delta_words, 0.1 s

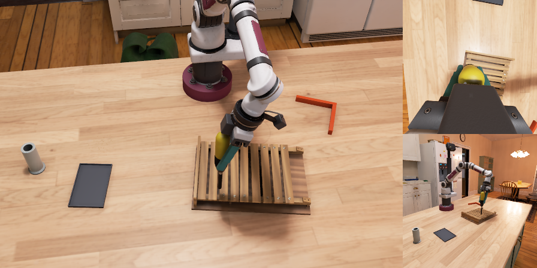R 48 807 660, -33 94 -1, -3 0 100, 34. Camera 995, 0 74 68, 100 0 0

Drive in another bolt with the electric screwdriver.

R right 4 down 7 near 1 close 10
